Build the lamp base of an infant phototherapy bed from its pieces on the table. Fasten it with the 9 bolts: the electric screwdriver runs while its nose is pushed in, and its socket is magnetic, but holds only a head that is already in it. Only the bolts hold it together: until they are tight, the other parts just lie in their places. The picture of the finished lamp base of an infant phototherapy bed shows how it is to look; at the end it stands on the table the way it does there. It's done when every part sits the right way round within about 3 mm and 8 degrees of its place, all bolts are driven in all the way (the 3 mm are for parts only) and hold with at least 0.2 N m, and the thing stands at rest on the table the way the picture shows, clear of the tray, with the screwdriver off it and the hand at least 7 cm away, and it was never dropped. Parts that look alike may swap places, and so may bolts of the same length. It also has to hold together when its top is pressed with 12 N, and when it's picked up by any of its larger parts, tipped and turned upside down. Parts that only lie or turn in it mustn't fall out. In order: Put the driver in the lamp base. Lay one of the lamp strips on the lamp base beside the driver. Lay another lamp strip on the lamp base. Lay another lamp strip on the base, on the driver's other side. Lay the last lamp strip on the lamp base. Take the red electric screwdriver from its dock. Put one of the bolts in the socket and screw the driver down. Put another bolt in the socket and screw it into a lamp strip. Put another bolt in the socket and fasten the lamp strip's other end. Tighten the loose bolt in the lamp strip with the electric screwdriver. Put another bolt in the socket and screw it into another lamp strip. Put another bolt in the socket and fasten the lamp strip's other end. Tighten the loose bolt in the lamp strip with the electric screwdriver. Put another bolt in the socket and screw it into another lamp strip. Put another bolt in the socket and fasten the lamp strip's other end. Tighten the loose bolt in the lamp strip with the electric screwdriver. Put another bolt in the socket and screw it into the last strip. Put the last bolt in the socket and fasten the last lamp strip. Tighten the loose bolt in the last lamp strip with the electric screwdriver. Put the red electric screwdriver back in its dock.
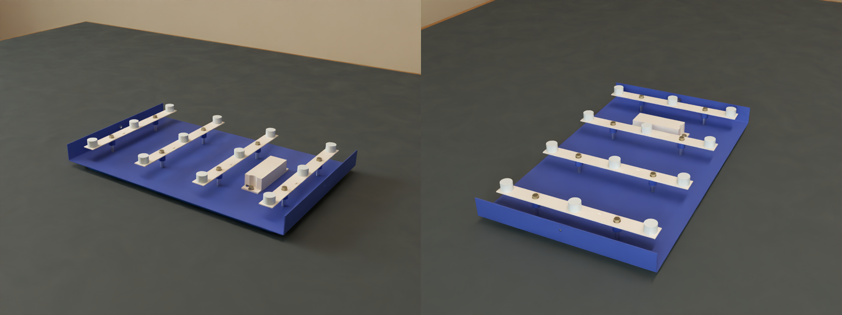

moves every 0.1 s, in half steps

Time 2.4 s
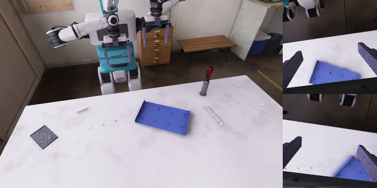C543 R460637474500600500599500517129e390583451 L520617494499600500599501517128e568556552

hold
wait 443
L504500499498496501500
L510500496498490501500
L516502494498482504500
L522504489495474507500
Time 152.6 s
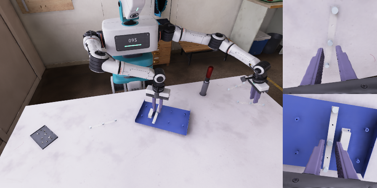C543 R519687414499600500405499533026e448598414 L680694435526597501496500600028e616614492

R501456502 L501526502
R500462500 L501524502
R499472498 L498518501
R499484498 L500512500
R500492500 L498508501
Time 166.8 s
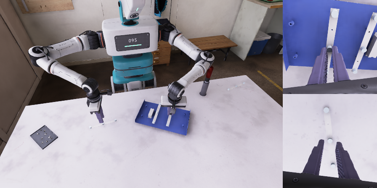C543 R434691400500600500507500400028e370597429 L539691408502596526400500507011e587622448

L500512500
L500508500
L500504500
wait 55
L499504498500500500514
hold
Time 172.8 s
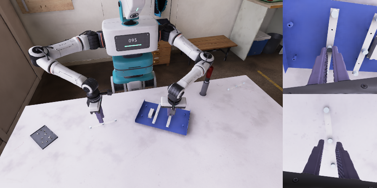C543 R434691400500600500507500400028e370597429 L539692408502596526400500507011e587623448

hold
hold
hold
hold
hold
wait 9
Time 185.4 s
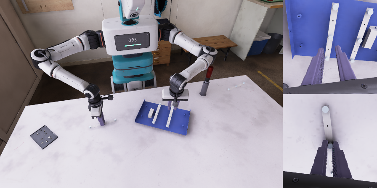C543 R434699400500600500507500400012e372600427 L541678409502597525400501505025e589614447

R500464500 L548480503493486495500
R503452500500502500500 L568474507491480492500
R508450503501508502500 L581468511488476492500
R515456508501516502500 L589464510486474491500
R526470512500526500500 L592466508488472489500
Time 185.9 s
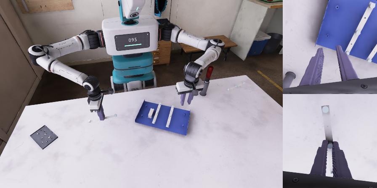C543 R437687401500600500498500400012e371595429 L562670411505599515402508483029e602609460

R536484511500534500500 L592468508488472489500
R543494513500542500500 L593464509488474489503
R544500514500546500500e536492474 L596464512488474492500
R546500513500546500500 L594474519488474492500
R549500513500546500500 L590486525488474492500
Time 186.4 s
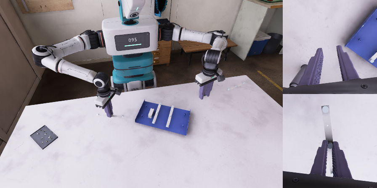C543 R449686405499600500457499410012e379593423 L588662416511599505410512457032e612605477

R547500515500546500500 L589496532486472493496
R546500516499546498500 L587504538485472495500
R547498515499546498500 L588508540485474495500
R547498515502546499500 L588508540485474495505
R546500513502546499500e542496482 L589508542483472496500
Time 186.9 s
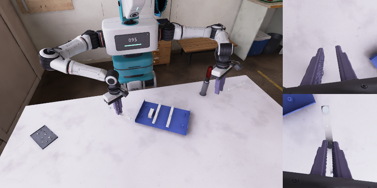C543 R462686409499600501422500437012e390594416 L613663426516599494426508434027e618604501

R546500513499546498500 L588506543485474498500
R549498513499546498500 L588508546486476496500
R549498513500546500500 L585512545486478496500
R549500513500546500500 L579520548490482498500e490496565
R549500513500546500500e548500488 L574526552493488498500
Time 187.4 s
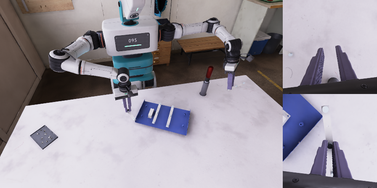C543 R475686413499600500403499477012e403594412 L636667440520597486441500419027e616601523

R546498513500546500500 L571532557e488494553
R543498513499546498500 L568536563
R544502514499546498500 L565538565
R546500513500546500500 L562538565
R546500513502546499500 L562540562e488498529
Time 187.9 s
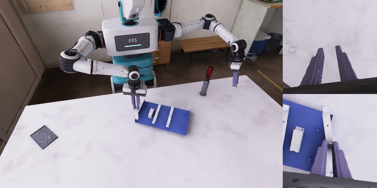C543 R488685417499600500402499522012e416594410 L655677458521597485442500419027e612599536

R546500513500546497500e546498497 L562540562
R543502513499542498500 L565540563e493502517
R539508511500538500500 L565540563
R528516510500528500500 L560536557
R518516505500518500500 L552526550
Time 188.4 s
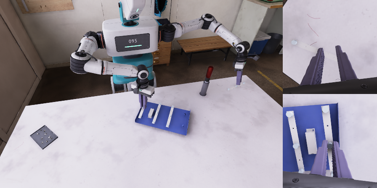C543 R498688420500600500416500554012e427596410 L672688475521597485442500419027e611600539

R508518503500510500500 L536520535
R503514500 L521514521
L509508508
hold
hold
hold
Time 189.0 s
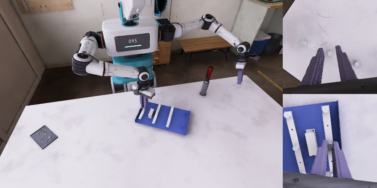C543 R499690421500600500417500556012e429598410 L676691479521597485442500419027e611600539

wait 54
R498502501
R498506501
R500510500
R501512502502500499500
R501512502
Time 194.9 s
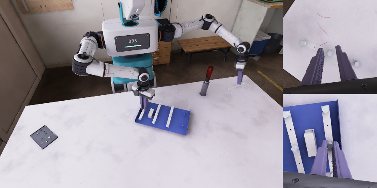C543 R499692421500600501417500556012e429599410 L676690479521597485442500419027e611600539

R500510500
R500508500
hold
hold
R500504500
hold
L500500500
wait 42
R500504500500500500515
hold
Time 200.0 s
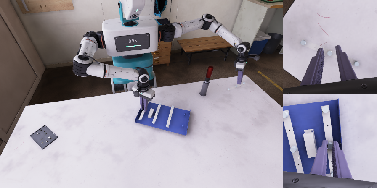C543 R499693421500600501417500556012e429600410 L676690479521597485442500419027e611600539

hold
R500502500
hold
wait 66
R500498500
R500492500 L500506500
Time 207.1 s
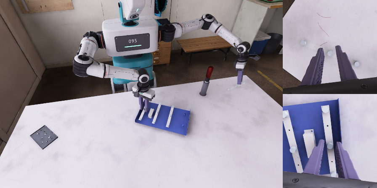C543 R499694421500600501417500556027e429600410 L676690479521597485442500419027e611600539

R500482500 L498514501
R500470500 L500522503
R500460500 L501526504
R498456501 L503526503
R500458500 L501524502
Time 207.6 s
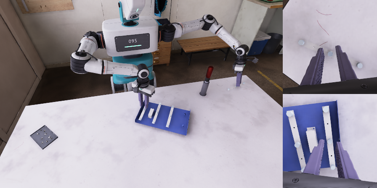C543 R499685421500600500417500556027e427595410 L676696479521597485442500419027e612600537

R500470500 L500518500500498500500
R500482500 L498512501
L500506500
R500498500 L500504500
R500500500
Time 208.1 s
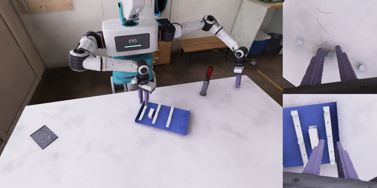C543 R499680421500600501417500556027e427593410 L676699479521597485443500418027e613601536

hold
L500500500500500500473
hold
hold
hold
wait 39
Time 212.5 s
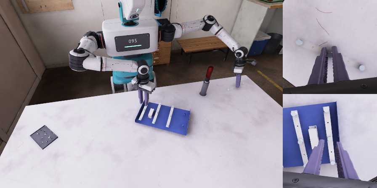C543 R499680421500600501417500556027e427593410 L676700479521597485443500418011e613601535

R494500500500498500496 L500496500
R485500498500494500500 L501486502
R468502494500488500493 L498468501
R451504490500480500500 L499452498500502500500
R437504486500474500496 L493444492500508500500
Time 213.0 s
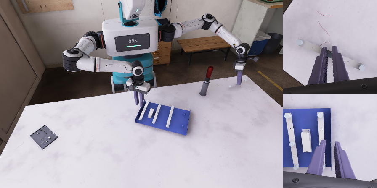C543 R490681419500600501411500545016e420593410 L676691479521597485441500419011e612600538

R426506482500470500500 L482442479503516500500
R422506483500468500497 L468446464504526502500e498502504
R423506482501468502500 L454454450505538503500
R425504481500468503497e429496519 L445460440507548502500
R422504483498468501500 L441462432508552503500
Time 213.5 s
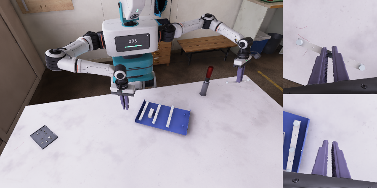C543 R469682414500600500401500516010e399593413 L665678466515598484417503444011e611599538

R422504483500468500500 L442464431507552505500
R422506483501468502500 L444466432507550505500
R422506483500468503500 L442466431505550503500
R420508482498466501500e435500541 L442464431507552502500
R419508480500466500503 L442466434507552502500
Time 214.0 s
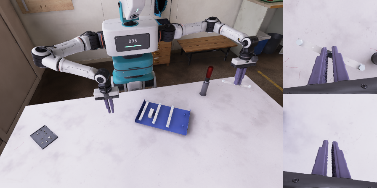C543 R447684409500600500401500484010e378594423 L649667447504599486400503491011e616601527

R420506482501468502503 L441470435505552503500
R423504482501468502503 L438476438504552505500
R425504478498468501503 L439482442503552503500
R423506479498468501496 L437488449500552503500
R423506482500468500500 L435494453497550505500
